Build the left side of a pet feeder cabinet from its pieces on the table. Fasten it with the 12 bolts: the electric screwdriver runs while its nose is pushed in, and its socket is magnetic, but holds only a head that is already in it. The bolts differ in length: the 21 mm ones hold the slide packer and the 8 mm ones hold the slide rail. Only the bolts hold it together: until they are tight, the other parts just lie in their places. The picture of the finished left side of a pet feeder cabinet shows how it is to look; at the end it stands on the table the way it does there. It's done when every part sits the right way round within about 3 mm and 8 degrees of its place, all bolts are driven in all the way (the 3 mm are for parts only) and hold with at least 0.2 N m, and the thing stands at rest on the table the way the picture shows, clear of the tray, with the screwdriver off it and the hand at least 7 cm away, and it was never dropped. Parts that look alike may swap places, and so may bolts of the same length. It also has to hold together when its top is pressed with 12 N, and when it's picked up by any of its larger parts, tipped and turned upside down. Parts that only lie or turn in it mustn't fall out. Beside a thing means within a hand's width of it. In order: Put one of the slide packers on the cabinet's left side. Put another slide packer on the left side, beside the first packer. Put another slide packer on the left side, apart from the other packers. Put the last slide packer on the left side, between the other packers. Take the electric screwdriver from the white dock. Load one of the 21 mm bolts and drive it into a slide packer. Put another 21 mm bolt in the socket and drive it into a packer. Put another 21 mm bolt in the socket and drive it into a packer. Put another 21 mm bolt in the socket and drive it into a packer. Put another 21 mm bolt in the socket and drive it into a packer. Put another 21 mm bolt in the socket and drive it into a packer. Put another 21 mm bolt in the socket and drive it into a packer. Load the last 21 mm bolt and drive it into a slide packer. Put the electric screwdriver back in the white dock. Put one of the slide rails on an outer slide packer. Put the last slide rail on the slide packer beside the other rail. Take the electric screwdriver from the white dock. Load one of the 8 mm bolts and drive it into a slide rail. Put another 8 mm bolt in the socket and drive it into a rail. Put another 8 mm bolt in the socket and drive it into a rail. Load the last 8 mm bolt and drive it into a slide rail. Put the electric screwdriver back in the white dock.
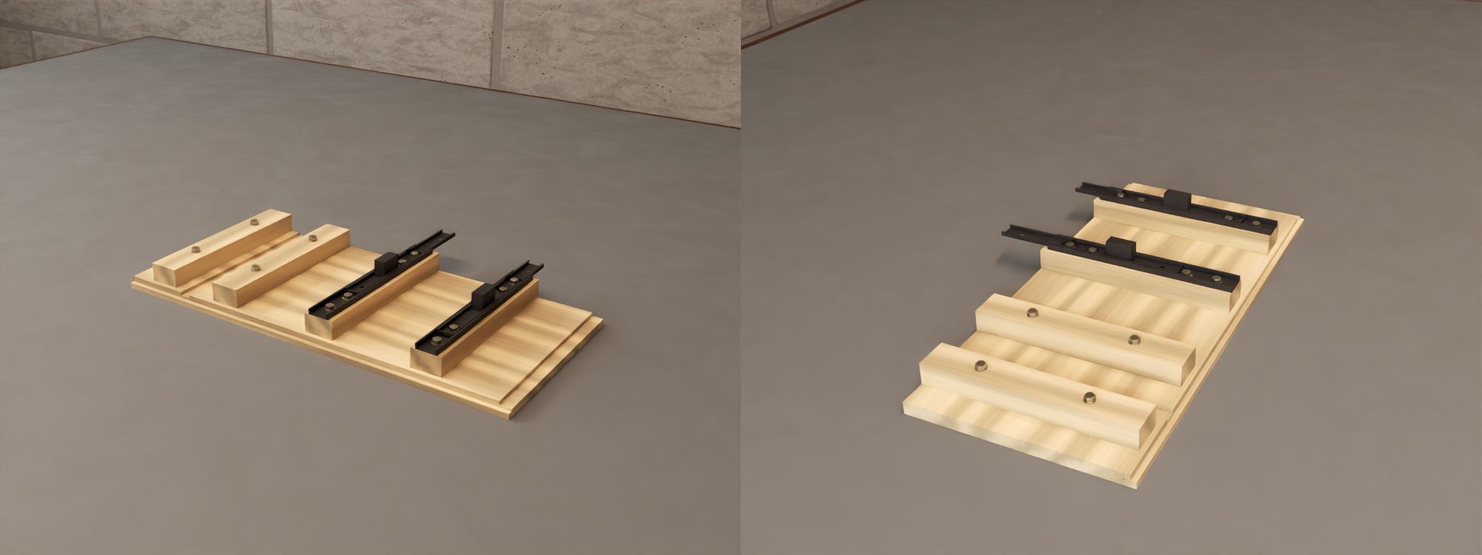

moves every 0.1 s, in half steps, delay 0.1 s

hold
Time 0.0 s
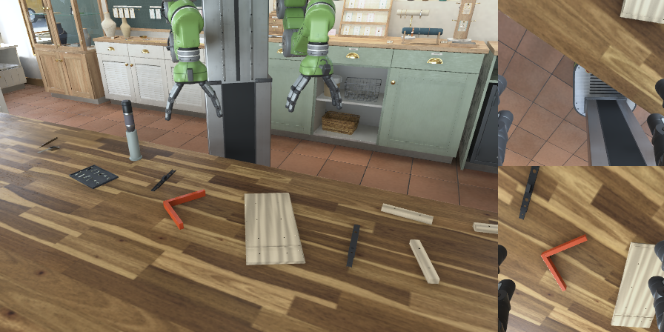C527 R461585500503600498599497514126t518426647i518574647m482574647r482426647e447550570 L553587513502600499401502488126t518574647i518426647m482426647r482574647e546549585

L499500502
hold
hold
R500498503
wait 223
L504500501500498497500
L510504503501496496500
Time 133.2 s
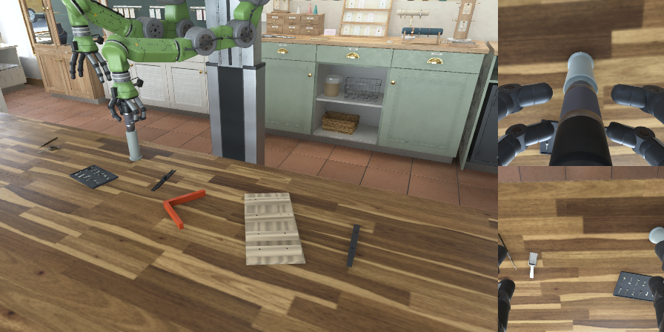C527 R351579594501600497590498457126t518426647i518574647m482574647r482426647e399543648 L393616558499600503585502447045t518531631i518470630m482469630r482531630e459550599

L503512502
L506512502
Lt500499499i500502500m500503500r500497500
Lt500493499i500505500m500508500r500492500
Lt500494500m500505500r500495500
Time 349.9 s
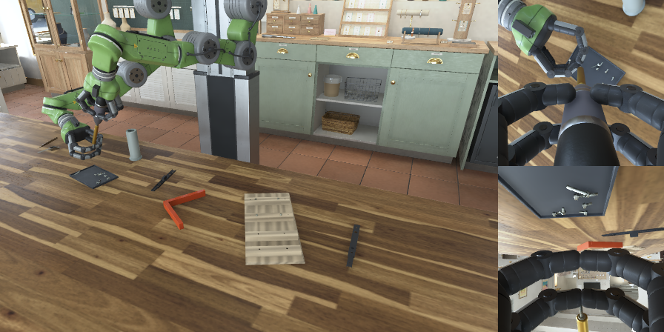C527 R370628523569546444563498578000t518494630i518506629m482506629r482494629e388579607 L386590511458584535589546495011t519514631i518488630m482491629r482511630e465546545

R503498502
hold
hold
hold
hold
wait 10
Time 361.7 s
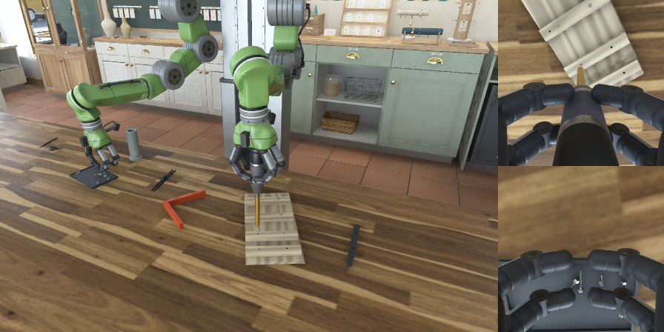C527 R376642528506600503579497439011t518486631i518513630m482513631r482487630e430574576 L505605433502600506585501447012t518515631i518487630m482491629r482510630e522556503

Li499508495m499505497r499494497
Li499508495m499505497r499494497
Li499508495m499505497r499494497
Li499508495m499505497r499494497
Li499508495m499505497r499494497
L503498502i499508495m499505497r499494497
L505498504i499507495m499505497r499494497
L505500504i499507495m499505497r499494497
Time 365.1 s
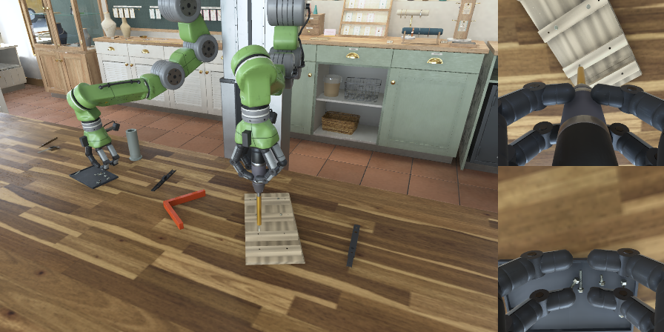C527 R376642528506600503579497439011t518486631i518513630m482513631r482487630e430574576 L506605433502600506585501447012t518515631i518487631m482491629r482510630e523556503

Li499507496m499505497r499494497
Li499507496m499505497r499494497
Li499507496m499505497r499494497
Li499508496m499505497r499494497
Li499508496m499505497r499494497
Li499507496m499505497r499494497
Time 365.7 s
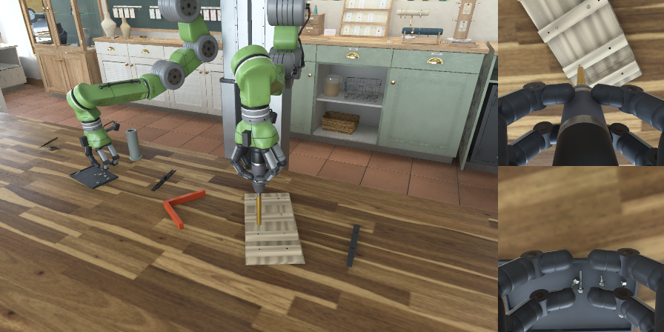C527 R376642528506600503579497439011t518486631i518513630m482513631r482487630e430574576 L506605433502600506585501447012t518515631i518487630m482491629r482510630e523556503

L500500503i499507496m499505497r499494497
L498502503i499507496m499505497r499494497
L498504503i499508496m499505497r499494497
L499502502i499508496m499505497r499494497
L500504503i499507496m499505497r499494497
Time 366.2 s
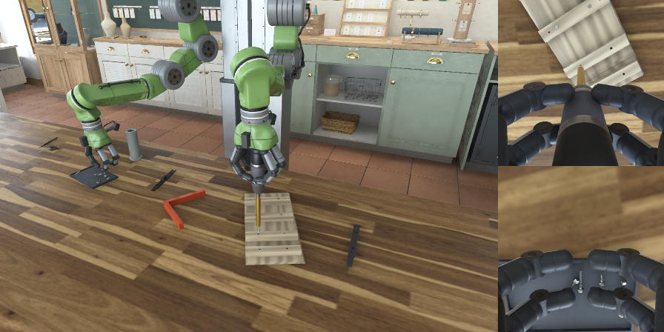C527 R376642528506600503579497439011t518486631i518513630m482513631r482487630e430574576 L506606433502600506585501447012t518515631i518487631m482491629r482510630e522556503

L502504501i499507496m499505497r499494497
L502504501i499508496m499505497r499494497
L502504501i499508496m499505497r499494497
L502504504i499508495m499505497r499494497
L502506504i499508495m499505497r499494497
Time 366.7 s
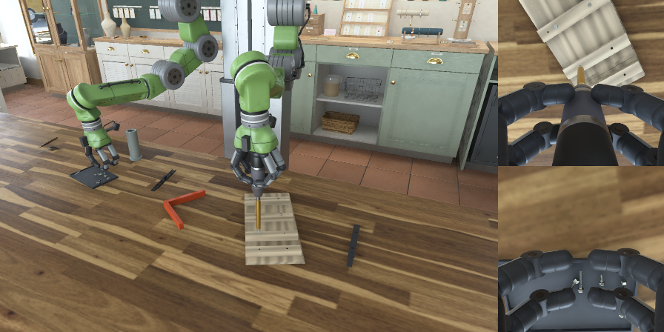C527 R376642528506600503579497439011t518486631i518513630m482513631r482487630e430574576 L506608433502600506585501447012t518515631i518487631m482491629r482510630e522558503

L500506503i499508495m499505497r499494497
L500506503i499507496m499505497r499494497
L500506503i499507496m499505497r499494497
L500506503i499508496m499505497r499494497
L500504503i499508495m499505497r499494496
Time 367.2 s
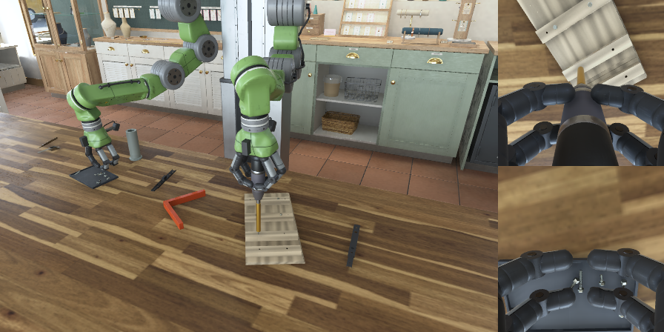C527 R376642528506600503579497439011t518486631i518513630m482513631r482487630e430574576 L506610433502600506585501447012t518515631i518487631m482491629r482510630e523559504

L500504503i499508495m499505497r499494496
L500506503i499508496m499505497r499494497
L500508503i499508496m499505497r499494497
L502496501i499508496m499505497r499494497
Li499508496m499505497r499494497
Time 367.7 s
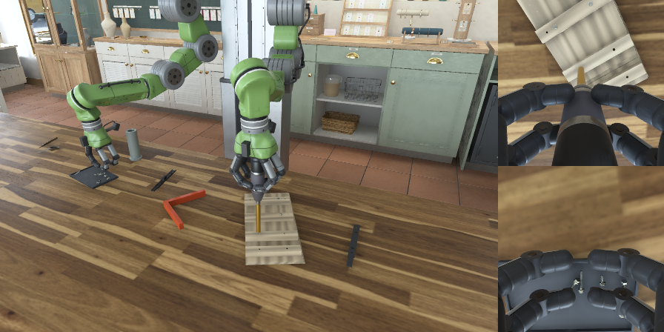C527 R376642528506600503579497439011t518486631i518513630m482513631r482487630e430574576 L506611433502600506585501447012t518515630i518487630m482491629r482510630e523560504

L502498501i499508496m499505497r499494497
Li499508495m499505497r499494497
Li499508495m499505497r499494497
Li498508495m499505497r498494497
Li498509495m499506497r498493497
L500504503t500493496i499510494m499507496r499491495
L500508503499500502500i499511494m499508496r499491495
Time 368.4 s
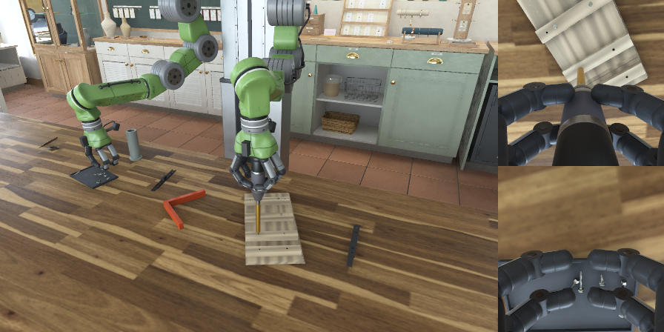C527 R376642528506600503579497439011t518486631i518513630m482513631r482487630e430574576 L506611433502600506585501447012t518515631i518487630m482491629r482510630e523559504

L502510504i499511494m499508496r499491495
L502510504498500503500i498511494m499508496r498491495
L500510503i498511494m499507496r498491495
L502510501i498511494m499507496r498491495
L502512501499500502500i498511494m499508496r498491495
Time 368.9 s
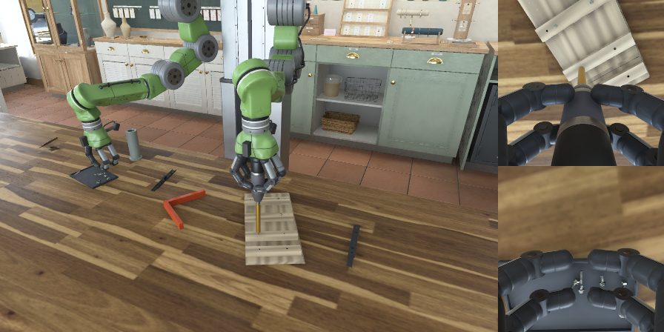C527 R376642528506600503579497439011t518486631i518513630m482513631r482487630e430574576 L506611433501600504585502447012t519515630i518487630m482491629r482510629e523561505

L500512503498500503500i498511494m498508496r498491495
Li498511494m498508496r498491495
L502512504498500503500t500494497i498511494m498508495r498491495
Li498511494m498508495r498491495
Li498511495m498508495r498491495
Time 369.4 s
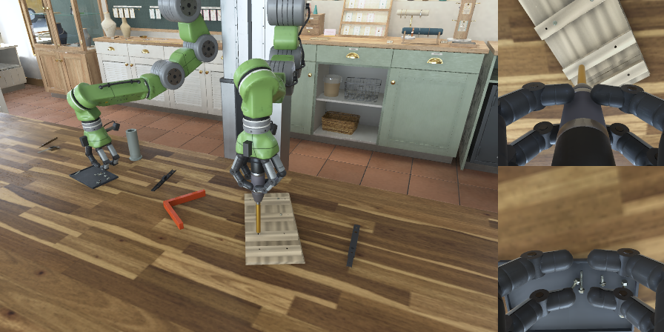C527 R376642528506600503579497439011t518486631i518513630m482513631r482487630e430574576 L506612433499600502585502447012t519515629i518487629m482491629r482510629e524562506

Li498511495m498507496r498491495
L499512502i498510495m498507496r498491495
Lt500494498i498510496m498507496r498491495
Li498510496m499508496r498491495
Li498510496m499508496r498491495
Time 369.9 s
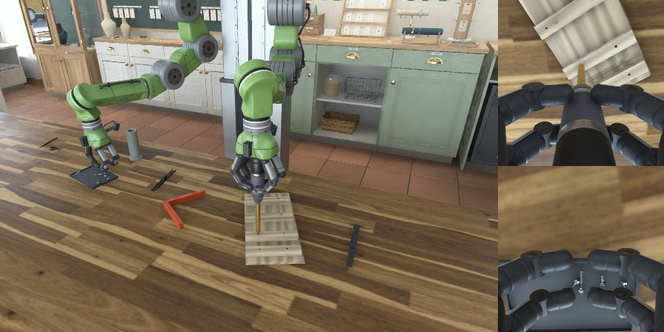C527 R376642528506600503579497439011t518486631i518513630m482513631r482487630e430574576 L506612433499600502585502447012t519514629i518487629m482491629r482510629e524562506

Li498510496m499508496r498491495
Lt500494497i500511495m500507496
hold
Le501478506
Re500500500
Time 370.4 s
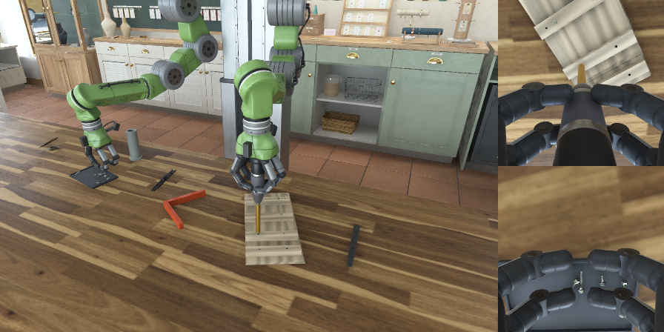C527 R376642528507600503579497439011t518486631i518513630m482513631r482487630e430573576 L506612433499600502585502447011t519514629i518487629m482492628r482510629e524561506

hold
L502514504
hold
hold
L502512504
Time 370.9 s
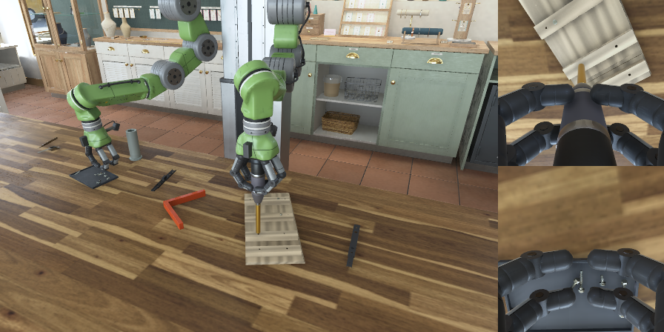C527 R376642528506600503579497439011t518486631i518513630m482513631r482487630e430574576 L506613433499600502585502447011t519514629i518487629m482492628r482510629e524560507

Rt500502500i500499500m500499500r500501500
R501504498505504497500t500506500i500495500m500495500r500505500 L500512503
R498512496512508491500
R498516496512508491500t500505500i500495500m500495500r500505500
R500516497507506495500t500504500i500495500m500495500r500505500 L500512503
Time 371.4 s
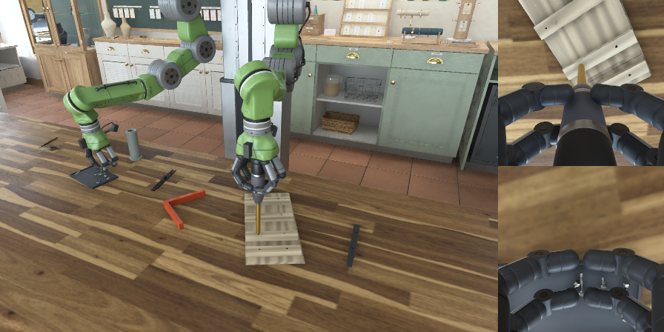C527 R376644528511599509577497436000t518492631i518509630m482508631r482492630e426573572 L506613433499600502585502447011t519514629i518487629m482492628r482510629e524560507

R501514498t500499500i500499500m500499500r500501500
R502510501t500502498i500496498m500496498r500504498
R502506501500500500500t500504497i500493496m500493496r500507496
Rt500505497
R498504496
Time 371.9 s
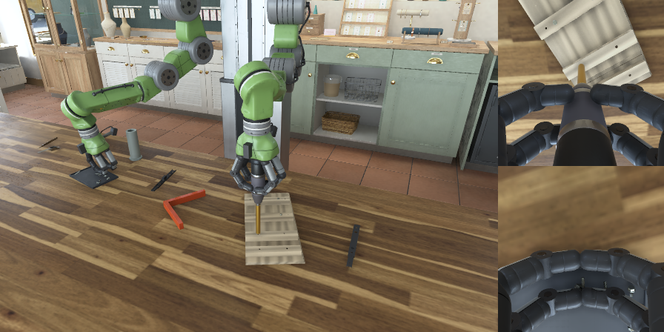C527 R376646528512599509576497435000t518494630i518506630m482506630r482494629e425573571 L506613433499600502585502447011t519514629i518487629m482492628r482510629e524560507

R495504493 L500512503
R495504491
R493504489m500494497
R493504489
R492504491 L500512503
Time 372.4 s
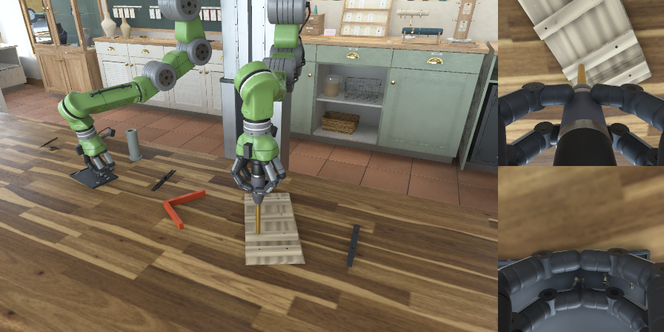C527 R374647526512599509576497435000t518494630i518506630m482506630r482494629e423573569 L506613433499600502585502447011t519514629i518487629m482492628r482510629e524560507

R492504491
R492504491 L500512503
R495504491
R495502493
R498496496
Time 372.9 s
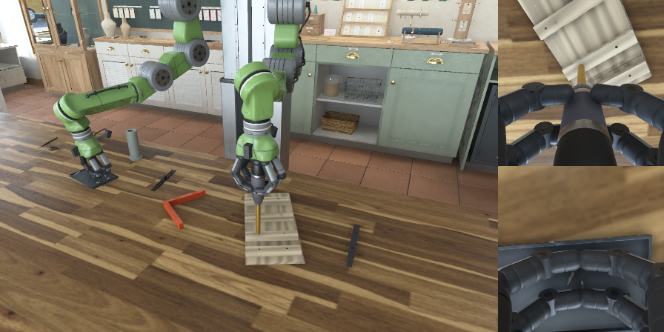C527 R372647523512599509576497435000t518494630i518506630m482506629r482494629e421573567 L506613433499600502585502447011t519514629i518487629m482492628r482510629e524560507

R500486500
R502478501495500503500t500502499i500496498m500496498r500504499
R503472502487500510500t500498499i500501499m500501499r500499499
R505478504489500511500t500494500i500506500m500506500r500494500
Rt500494500i500507500m500507500r500493500
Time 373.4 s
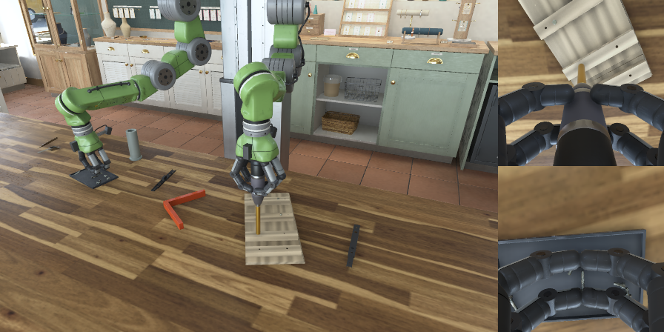C527 R372643523508600504576496435000t518492630i518507630m482507630r482493630e423572569 L506613433499600502585502447011t519514629i518487629m482492628r482510629e524560507

Ri500506501 L502512501
Ri500503501r500497501
L499512502
R502498501 L500514503
hold
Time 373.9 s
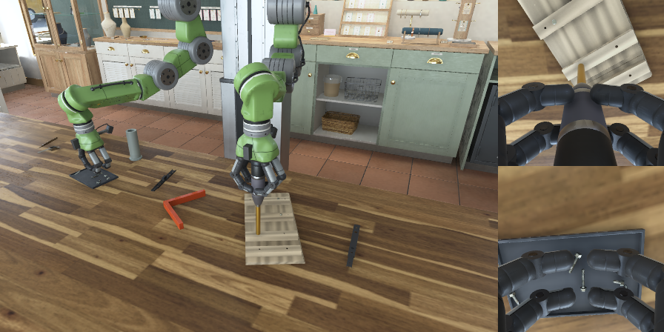C527 R372642523506600503576497435009t518487630i518513630m482513630r482487630e425573571 L506614433499600502585502447011t519514629i518487629m482492628r482510629e524560507

hold
hold
R501500498
L500514503
hold
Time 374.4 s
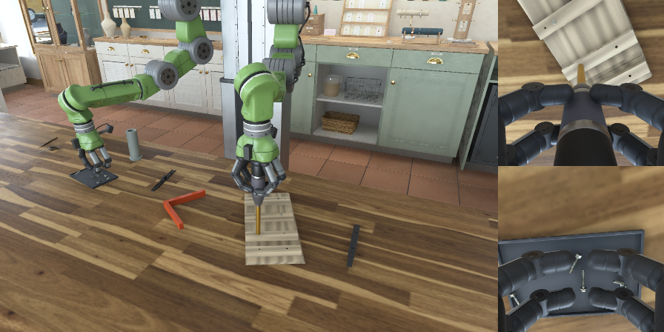C527 R372642523506600503576497435009t518487630i518513631m482513630r482487630e425573571 L506614433499600502585502448011t519513629i518487629m482492628r482511629e524560507

hold
hold
hold
hold
hold
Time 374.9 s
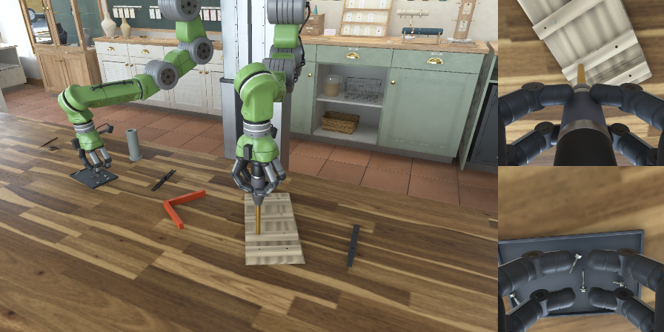C527 R372642523506600503576497435009t518487630i518513631m482513630r482487630e425573571 L506614433499600502585502447011t519513629i518487629m482492628r482511629e524560507

hold
hold
hold
hold
hold
